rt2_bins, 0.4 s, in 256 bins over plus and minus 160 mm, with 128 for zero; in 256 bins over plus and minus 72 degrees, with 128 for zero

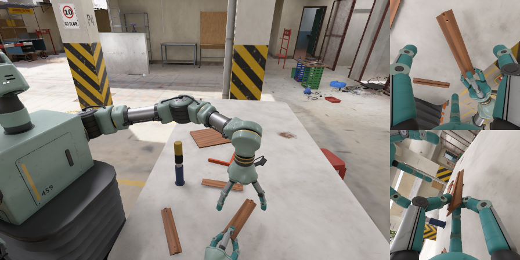R 628 123 91, 21 98 0, -6 1 -100, 3, tips 0 -14 144, 2 7 141, -5 6 142. L 635 200 178, 1 0 -100, 98 -21 1, 142, tips 0 82 146, 71 -41 147, -71 -41 147. Base. Camera 651 -326 702, -28 84 -47, 95 31 0

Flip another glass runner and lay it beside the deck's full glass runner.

0 127 127 135 135 157 129 255 127 128 128 128 128 128 130 128 126 128 128 128 128 128 128 54 128 118 128 117 135 128 139 134 128 128 128 128
